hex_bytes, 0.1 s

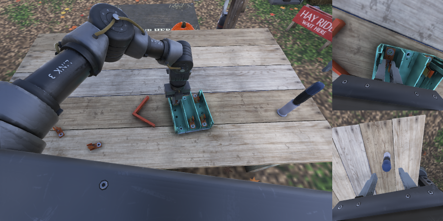R 598 403 375, 0 100 0, 17 0 -99, 60. L 49 635 419, 0 100 0, 99 0 17, 13. Base. Head 7 60. Camera 682, 0 87 50, 100 0 0

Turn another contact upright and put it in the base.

80080080080080080074D7F77F4812800800800F91800800800800800
